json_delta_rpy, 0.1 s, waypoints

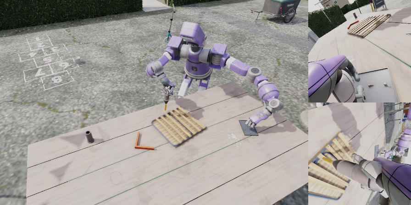R 656 -26 222, 74 25 -63, -56 75 -36, 0, tips 70 93 79, 21 38 85, 5 39 74, -12 43 47. L 481 555 32, -6 -7 -100, -70 72 0, 5, tips 18 -32 107, 18 -61 108, 7 -44 75, -10 -40 66. Base. Camera 1641 343 1063, -69 -33 -64, -42 91 -1

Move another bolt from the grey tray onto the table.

{"right": {"position": {"x": -0.7, "y": 0.5, "z": 0.9}, "rotation": {"roll": -0.2, "pitch": 0.3, "yaw": 0.0}, "thumb": {"thumb_x": -5.8, "thumb_y": 2.5, "thumb_z": 1.8}, "index": {"index_x": -0.1, "index_y": -0.8, "index_z": -4.5}, "middle": {"middle_x": 0.3, "middle_y": 0.3, "middle_z": -6.6}, "ring": {"ring_x": 0.1, "ring_y": 3.0, "ring_z": 0.2}}, "left": {"position": {"x": -1.6, "y": -1.2, "z": -1.5}, "rotation": {"roll": -0.7, "pitch": 0.5, "yaw": 0.5}, "thumb": {"thumb_x": 0.1, "thumb_y": -0.8, "thumb_z": -0.9}, "index": {"index_x": -0.1, "index_y": 0.1, "index_z": 0.0}, "middle": {"middle_x": 0.0, "middle_y": -0.1, "middle_z": 0.2}, "ring": {"ring_x": 0.0, "ring_y": 0.0, "ring_z": 0.1}}, "base": {"forward": 0.1, "left": 0.0, "turn_left": 0.0}}
